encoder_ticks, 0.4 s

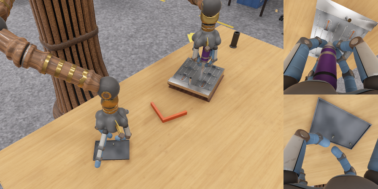R joints 45 83 -116 85 84 -63 -164, 719 -304 793, -1 0 -100, -89 -45 1, 12, tips 0 -16 163, 146 0 157, 0 16 163, -146 0 158. L joints 42 63 -76 90 59 -103 123, 749 247 936, 3 5 -100, -15 -99 -5, 17, tips 0 20 177, 24 -2 178, -1 -16 176, -15 4 177. Torso joints 367. Base. Camera 1260 -660 1630, -53 51 -68, 69 72 0
2558,2987,726,3012,3008,1329,184,12,0,-16,163,146,0,157,0,16,163,-146,0,158,2523,2763,1185,3076,2717,879,3443,17,0,20,177,24,-2,178,-1,-16,176,-15,4,177,367,0,0,2048

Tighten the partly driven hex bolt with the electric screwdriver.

2558,2987,726,3011,3008,1329,184,13,0,-17,163,146,0,157,0,17,163,-145,0,158,2525,2762,1184,3075,2715,881,3441,2,3,1,165,-11,8,154,10,0,165,-4,3,171,367,0,0,2048
